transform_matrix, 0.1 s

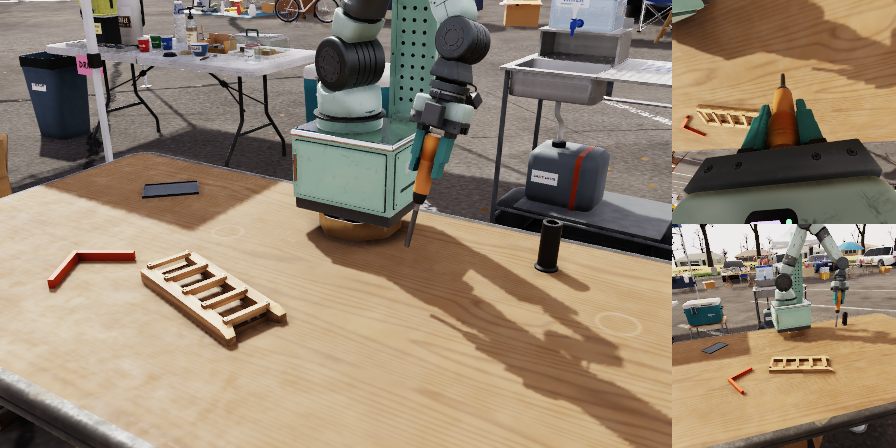R 224 256 252, 24 -14 -96, 7 99 -13, 34. Camera 1232 675 616, -78 -47 -40, -52 86 0
matrix: -0.969 0.071 0.238 0.224 0.039 0.989 -0.139 0.256 -0.245 -0.126 -0.961 0.252; gripper: 0.034

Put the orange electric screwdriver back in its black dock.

matrix: -0.979 0.024 0.203 0.191 0.002 0.994 -0.107 0.284 -0.204 -0.104 -0.973 0.263; gripper: 0.000
